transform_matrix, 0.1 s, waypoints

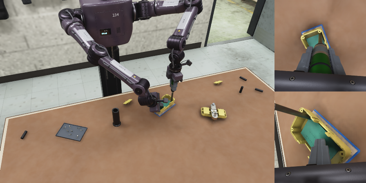R 474 207 801, -36 61 -71, 78 -22 -59, 0. L 459 281 911, -1 1 -100, 100 0 -1, 29. Base. Camera 1356 -212 1736, -73 22 -65, 30 95 -1
right matrix: 0.512 0.781 -0.358 0.474 0.761 -0.218 0.611 0.207 0.399 -0.585 -0.706 0.801; gripper: 0.000
left matrix: -0.003 1.000 -0.006 0.459 1.000 0.003 0.008 0.281 0.008 -0.006 -1.000 0.911; gripper: 0.029
base: 0.000 0.000 0.000

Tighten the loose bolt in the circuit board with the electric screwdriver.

right matrix: 0.506 0.786 -0.355 0.475 0.764 -0.217 0.608 0.208 0.401 -0.579 -0.710 0.800
left matrix: -0.001 1.000 -0.006 0.459 1.000 0.001 -0.001 0.281 -0.001 -0.006 -1.000 0.905; gripper: 0.000
base: 0.000 -0.001 0.000
